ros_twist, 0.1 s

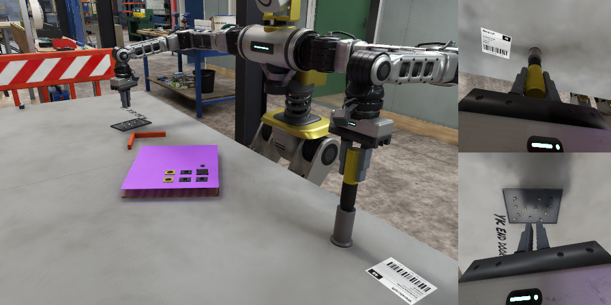R 413 -533 92, 0 -4 -100, 87 50 -2, 9. L 275 522 172, 2 1 -100, 0 -100 -1, 30. Base. Camera 836 921 485, -50 -77 -39, -84 55 0

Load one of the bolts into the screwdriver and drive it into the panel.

right_twist: {linear: {x: -0.003, y: -0.007, z: -0.090}, angular: {x: -0.28, y: -0.15, z: -1.42}}
right_gripper: {position: 0.009}
left_twist: {linear: {x: 0.000, y: 0.000, z: 0.000}, angular: {x: 0.00, y: 0.00, z: 0.00}}
left_gripper: {position: 0.020}
cmd_vel: {linear: {x: 0.000, y: 0.000}, angular: {z: 0.00}}
